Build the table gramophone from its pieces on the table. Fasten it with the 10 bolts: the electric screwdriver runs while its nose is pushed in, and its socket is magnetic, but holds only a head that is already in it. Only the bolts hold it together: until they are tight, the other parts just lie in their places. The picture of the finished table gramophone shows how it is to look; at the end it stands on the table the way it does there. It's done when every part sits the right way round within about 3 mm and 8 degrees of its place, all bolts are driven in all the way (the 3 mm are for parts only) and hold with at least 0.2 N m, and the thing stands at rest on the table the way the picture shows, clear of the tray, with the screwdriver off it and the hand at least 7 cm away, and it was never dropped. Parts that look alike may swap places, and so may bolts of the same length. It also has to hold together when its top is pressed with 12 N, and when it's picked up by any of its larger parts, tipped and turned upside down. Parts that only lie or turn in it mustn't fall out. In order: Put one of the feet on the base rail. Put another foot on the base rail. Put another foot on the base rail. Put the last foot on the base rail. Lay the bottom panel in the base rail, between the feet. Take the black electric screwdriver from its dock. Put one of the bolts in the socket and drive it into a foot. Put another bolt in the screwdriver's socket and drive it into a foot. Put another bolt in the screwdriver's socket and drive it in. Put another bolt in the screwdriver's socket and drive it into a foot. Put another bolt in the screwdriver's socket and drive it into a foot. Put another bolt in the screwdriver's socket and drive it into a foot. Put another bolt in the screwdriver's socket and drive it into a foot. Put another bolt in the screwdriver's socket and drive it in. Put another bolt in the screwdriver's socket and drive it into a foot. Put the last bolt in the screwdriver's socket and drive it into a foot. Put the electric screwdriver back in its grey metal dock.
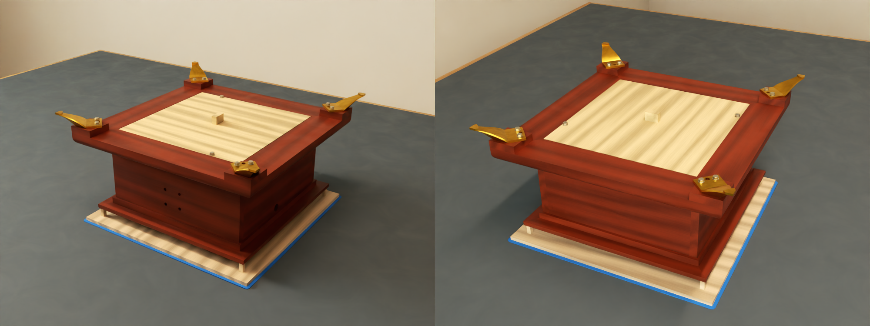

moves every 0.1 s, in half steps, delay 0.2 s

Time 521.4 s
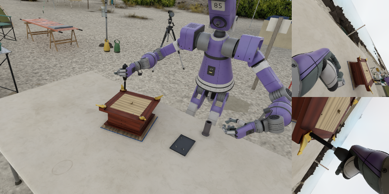C530 R464625541401511497504508400000t512551618i520532617m507541572r490538570e539616634 L614642444432516571560458567003t517466606i518440608m506457574r490460566e705620487

hold
hold
hold
R500510500
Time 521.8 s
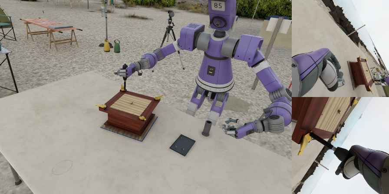C530 R464625541401511497504508400000t512551618i520532617m507541572r490538569e540616635 L614642444432516571560458567003t517466606i518440608m506457574r490460566e705620487

hold
hold
hold
hold
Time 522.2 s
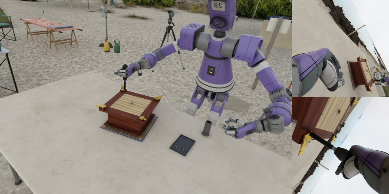C530 R464625541401511497504508400000t512551618i520532617m507541572r490538570e540616635 L614642444432516571560458567003t517466606i518440608m506457574r490460566e705620487

R500510500
hold
hold
hold
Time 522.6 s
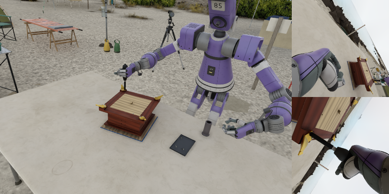C530 R464625541401511497504508400000t512551618i520532617m507541572r490539569e540616635 L614642444432516571560458567003t517466606i518440608m506457574r490460566e705620487

Re530542485
R500502500
R500494500
R501488498
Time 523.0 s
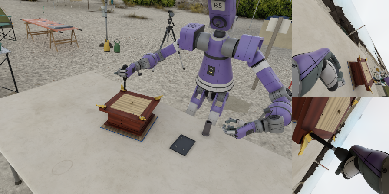C530 R464625541401512497504508400000t512551618i520532617m507541572r490539569e541619634 L614642444432516571560458567003t517466606i518440608m506457574r490460566e705620487

R503482499
R503474499
R502478501
R500486500
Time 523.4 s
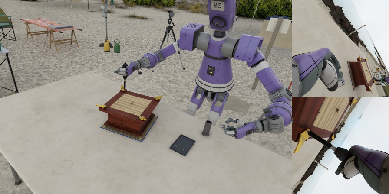C530 R464623541401511497504508400000t512551618i520532617m507541572r490539569e541619633 L613642444432516571560457567003t517466606i518440608m506457574r490460566e705620487

hold
hold
hold
hold
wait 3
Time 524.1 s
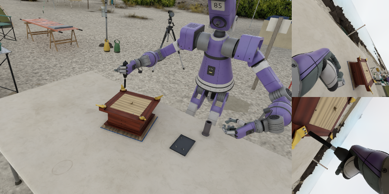C530 R464620541401510497504508400000t512551618i520532617m507541572r490539569e540618634 L614642444432516571560457567003t517466606i518440608m506457574r490460566e705619487

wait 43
R500496500 L505504496501498494500
R499490502 L515510490501494482500
R499482502 L527516481502490469500
R502478501 L538524473503484454500
R502472501 L545528466505480443500
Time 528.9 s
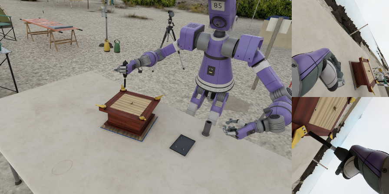C530 R464619541401510497504508400000t512551618i520532617m507541572r490539569e540617634 L615643443431520570556453568003t517466606i518440608m506457574r490460566e707617486

R502466501 L548530465504476440500
R500466500 L552532461502472436500
R499474502 L554532462501468438500
R500482500 L551532463499464444500
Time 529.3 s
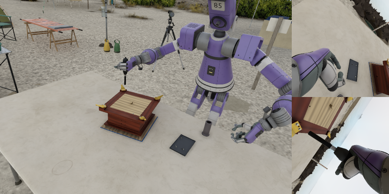C530 R464613541401510497504508400000t512551618i520532617m507541572r490539569e537613635 L624650436434544561524435572003t517466606i518440608m506457574r490460566e712605481

R501488498 L549534466498460446500
R500492500 L548534468496458447500
R500496500 L548534465495456449500
L548536465493452452500
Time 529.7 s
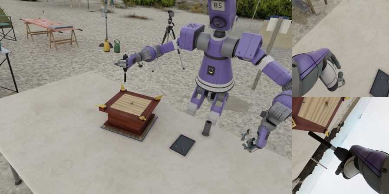C530 R464609541401510497504508400000t512551618i520532617m507541572r490539569e535610636 L635658429443567548481433572003t517466606i518440608m506457574r490460566e710600477

L547538467491450456500
L546538468489448459500
L545540466485446462500
L545540466482444467500
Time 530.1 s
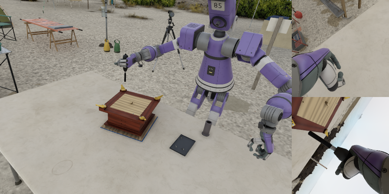C530 R464609541401510497504508400000t512551618i520532617m507541572r490539569e535610636 L647667419461589525432454557003t517466606i518440608m506457574r490460566e703603474

L544540467480442470500
L543540469479446472500
L540538470479448476500
L533534478481458480500
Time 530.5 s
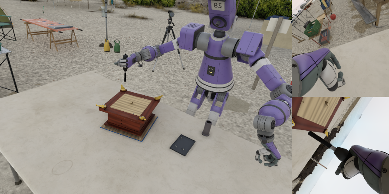C530 R464609541401510497504508400000t512551618i520532617m507541572r490539569e535610636 L659676410480598500405480525003t517466606i518440608m506457574r490460566e693610472

L521524487487472486500
L511516493492482493500
hold
hold
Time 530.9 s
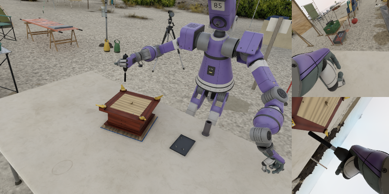C530 R464609541401510497504508400000t512551618i520532617m507541572r490539569e535610636 L666682404496599485400496497003t517466606i518440608m506457574r490460566e683614471

hold
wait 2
B500499500
B501496500
B502493500
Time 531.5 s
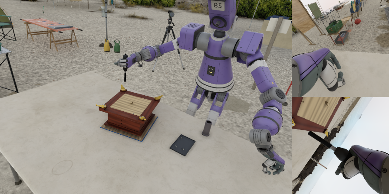C530 R464609541401510497504508400000t512551618i520532617m507541572r490539569e535610636 L667683403498598482400497492003t517466606i518440608m506457574r490460566e682614471

B502491500
B503488500
B504485500
B504482500
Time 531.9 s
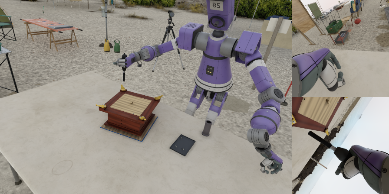C530 R462609542401510497504508400000t512551618i520532617m507541572r490539569e533610637 L665683405498598482400497492003t517466606i518440608m506457574r490460566e679614472

B505479500
B505477500
B506475500
B507473500
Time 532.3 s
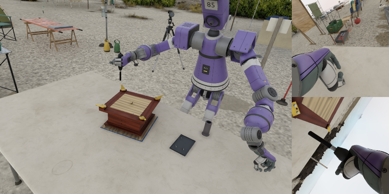C530 R456609545401510497504508400000t512551618i520532617m507541572r490539569e526610640 L659683407498598482400497492003t517466606i518440608m506457574r490460566e672614475

B507471500
B507469500
B508467500
B508465500
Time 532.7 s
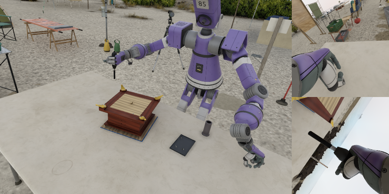C530 R445609550401510497504508400000t512551618i520532617m507541572r490539569e515610645 L648683412498598482400497492003t517466606i518440608m506457574r490460566e661614480

L500500500 B508464500
B509463500
B509463500
B509462500
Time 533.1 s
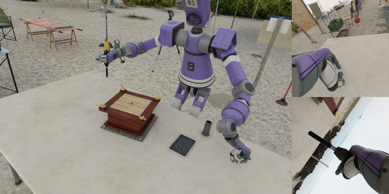C530 R429609557401510497504508400000t512551618i520532617m507541572r490539569e501610651 L633683419498598482400497492003t517466606i518440608m506457574r490460566e647614487

B509461500
B509461500
B510460500
B510460500
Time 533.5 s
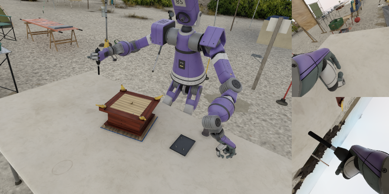C530 R414609564401510497504508400000t512551618i520532617m507541572r490539569e485610658 L617683426498598482400497492003t517466606i518440608m506457574r490460566e631614494

B509461500
B509462500
B509462500
B509464500
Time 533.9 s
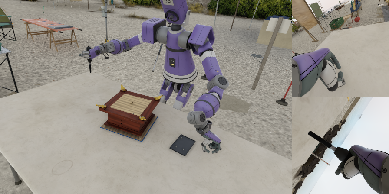C530 R397609571401510497504508400000t512551618i520532617m507541572r490539569e469610666 L601683434498598482400497492003t517466606i518440608m506457574r490460566e615614501

B508465500
B508466500
B508467500
B507469500
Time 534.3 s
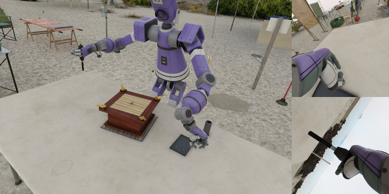C530 R382609578401510497504508400000t512551618i520532617m507541572r490539569e454610673 L586683440498598482400497492003t517466606i518440608m506457574r490460566e600614508

B507472500
B506474500
B506476500
B505478500
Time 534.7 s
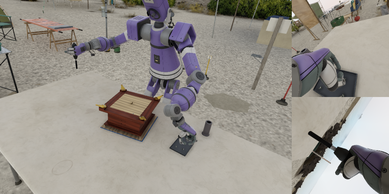C530 R369609584401510497504508400000t512551618i520532617m507541572r490539569e441610678 L573683446498598482400497492003t517466606i518440608m506457574r490460566e587614514

B505480500
B504482500
B503486500
B503489500
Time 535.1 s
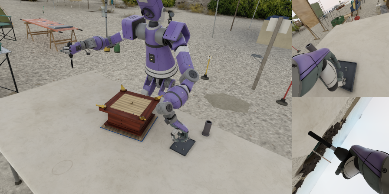C530 R360609588401510497504508400000t512551618i520532617m507541572r490539569e432610683 L564683451498598482400497492003t517466606i518440608m506457574r490460566e578614518

B502491500
B501494500
hold
hold
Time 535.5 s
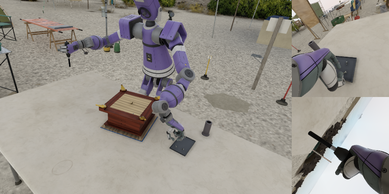C530 R355609591401510497504508400000t512551618i520532617m507541572r490539569e427610685 L559683453498598482400497492003t517466606i518440608m506457574r490460566e573614520

hold
hold
hold
hold
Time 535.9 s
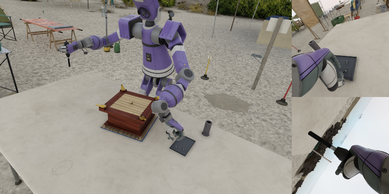C530 R355609591401510497504508400000t512551618i520532617m507541572r490539569e426610685 L558683453498598482400497492003t517466606i518440608m506457574r490460566e573614520

hold
hold
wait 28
L497502501499502502500
L491506500501504503500
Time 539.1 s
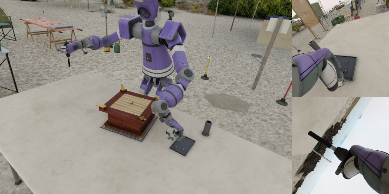C530 R355609591401510497504508400000t512551618i520532617m507541572r490539569e426610685 L558683453498598482400497492003t517466606i518440608m506457574r490460566e573614520

L492508498501504503500
Ri502492495 L492508498499504502500
L496506500
Ri502491494
